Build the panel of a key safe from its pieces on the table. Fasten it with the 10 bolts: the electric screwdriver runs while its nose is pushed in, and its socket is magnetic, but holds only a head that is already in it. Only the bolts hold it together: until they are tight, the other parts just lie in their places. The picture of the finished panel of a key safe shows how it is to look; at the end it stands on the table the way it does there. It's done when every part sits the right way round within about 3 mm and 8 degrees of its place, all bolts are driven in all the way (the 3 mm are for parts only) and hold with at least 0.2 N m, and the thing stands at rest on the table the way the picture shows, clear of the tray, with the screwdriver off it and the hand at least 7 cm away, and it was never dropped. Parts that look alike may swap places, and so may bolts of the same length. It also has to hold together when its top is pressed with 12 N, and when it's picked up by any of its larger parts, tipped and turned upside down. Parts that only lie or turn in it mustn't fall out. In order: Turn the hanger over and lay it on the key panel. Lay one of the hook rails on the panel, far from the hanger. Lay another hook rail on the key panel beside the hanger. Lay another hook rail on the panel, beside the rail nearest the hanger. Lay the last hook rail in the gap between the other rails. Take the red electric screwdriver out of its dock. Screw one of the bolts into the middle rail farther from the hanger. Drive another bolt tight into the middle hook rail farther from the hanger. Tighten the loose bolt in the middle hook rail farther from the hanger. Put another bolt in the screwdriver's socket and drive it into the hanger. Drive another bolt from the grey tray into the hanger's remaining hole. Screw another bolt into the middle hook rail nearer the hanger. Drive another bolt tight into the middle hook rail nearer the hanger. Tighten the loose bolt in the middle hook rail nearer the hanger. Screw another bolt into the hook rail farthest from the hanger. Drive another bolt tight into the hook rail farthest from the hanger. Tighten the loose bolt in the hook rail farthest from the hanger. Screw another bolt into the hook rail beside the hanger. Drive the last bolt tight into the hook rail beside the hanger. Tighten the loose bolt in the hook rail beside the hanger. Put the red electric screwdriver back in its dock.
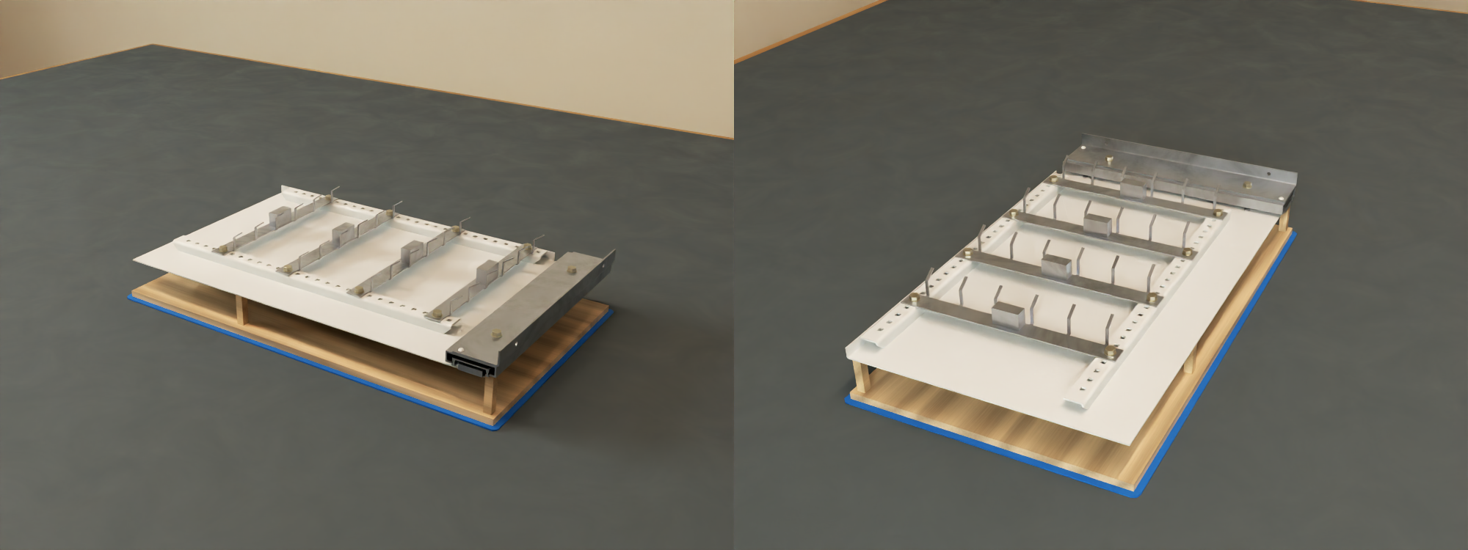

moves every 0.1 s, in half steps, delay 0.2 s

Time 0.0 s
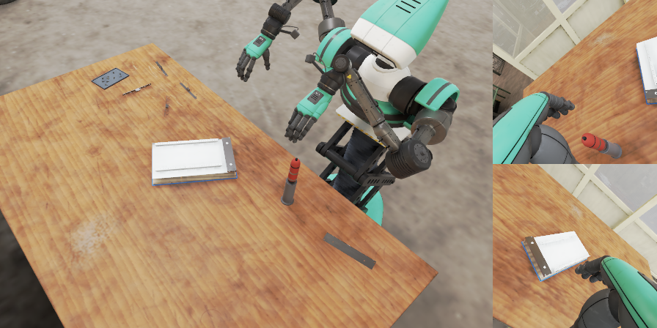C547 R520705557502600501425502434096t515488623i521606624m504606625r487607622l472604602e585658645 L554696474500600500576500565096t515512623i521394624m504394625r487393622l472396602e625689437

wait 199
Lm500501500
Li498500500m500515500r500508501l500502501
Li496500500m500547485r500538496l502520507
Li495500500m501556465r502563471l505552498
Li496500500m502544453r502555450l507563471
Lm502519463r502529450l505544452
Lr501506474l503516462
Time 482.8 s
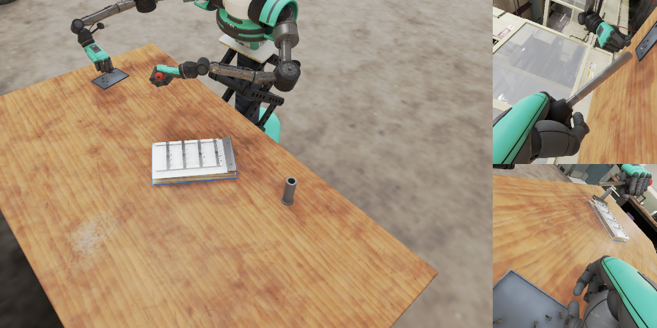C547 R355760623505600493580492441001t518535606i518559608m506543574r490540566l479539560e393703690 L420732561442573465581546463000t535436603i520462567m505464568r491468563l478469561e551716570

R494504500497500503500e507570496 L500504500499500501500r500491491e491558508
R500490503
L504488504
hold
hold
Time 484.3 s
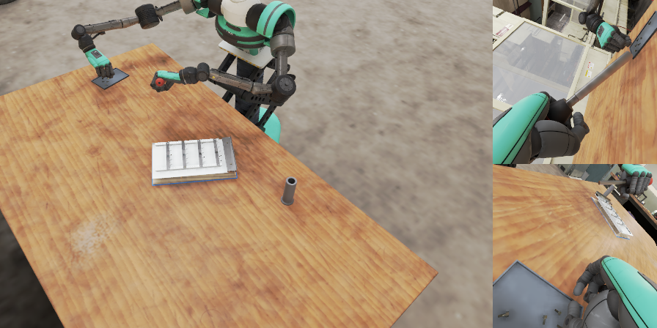C547 R354767624504600493580492441001t518535606i518559608m506543574r490540566l479539560e394723690 L420738561442573465581546463000t535436603i520462567m505464567r491468563l478469561e549733572

R496534507501500501500
R498520504 Lm500490492
R501508501
R501502501500500500500
Lr499490492
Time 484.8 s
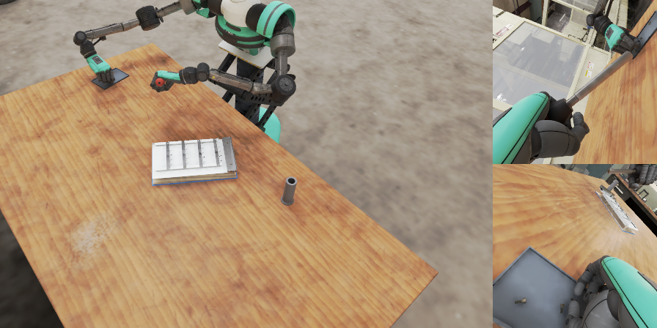C547 R353775626504600494580493440001t518535606i518559608m506543574r490540566l479539560e395725689 L420738560442573465581546463000t535436603i520462567m506464568r490468563l478469561e549733572

hold
hold
hold
R501500501
hold
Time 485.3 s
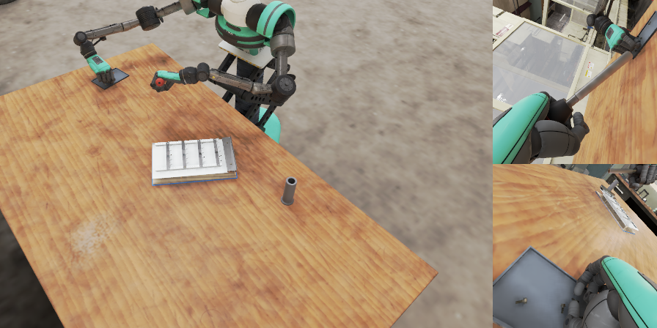C547 R353775626504600494580493440001t518535606i518559608m506543574r490540566l479539560e395725689 L420738561442573465581546463000t535436603i520462567m506464568r491468563l478469561e549733572

R501502501
Rt500500501
hold
Rt500504501i500495501 Lr499491491
Rt500504500
Ri501495500
Rt500502500i501495499
Rt500503500
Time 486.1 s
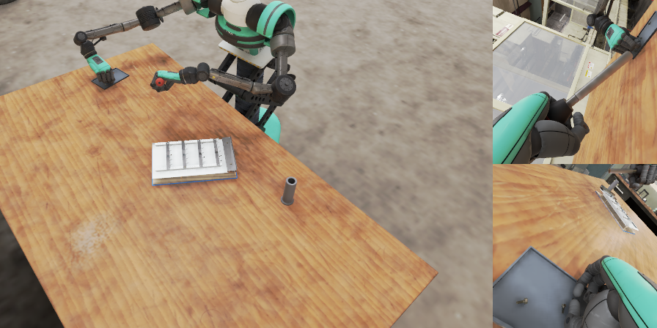C547 R353775626504600494580493440000t517538606i519556608m506543574r490540566l479539560e395725689 L420738561442573465581546463000t535436603i520462567m506464568r491468563l478469561e549733572

Li500492489
Rt500499499i500499499r500500499
Rt500501498i500497498m500500498r500500497l500500498
Rm500500497
Rt500502499m500500497r500500497l501500497
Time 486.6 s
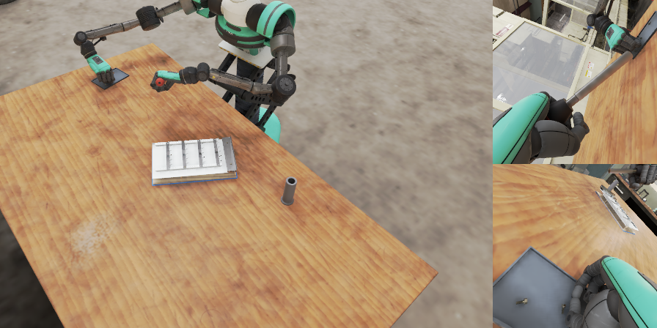C547 R353775626504600494580493440000t517540606i519553608m506543574r490540566l479539560e395725689 L420738561442573465581546463000t535436603i520462567m506464568r491468563l478469561e549733572

Rm500500497r500500497l501500497
Rm500500497r500500497
Rm500500497l500501498
Rm500500497r500501498 Ll500492487
Rm500501498l500501499
